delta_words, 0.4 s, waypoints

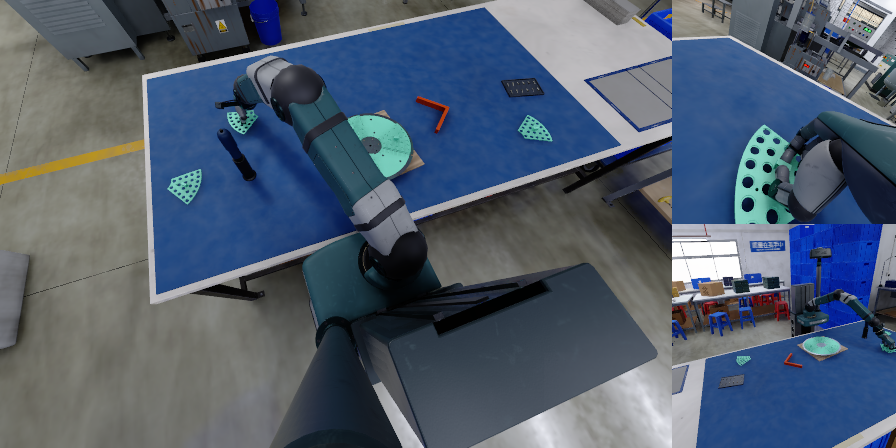R -362 661 688, -28 96 -9, -29 0 96, 0, tips 18 38 105, 19 57 107, 6 45 63. Base. Camera 676, 0 93 36, 100 0 0

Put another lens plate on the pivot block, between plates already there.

R up 6 away 1t501507497i501493496m500500500
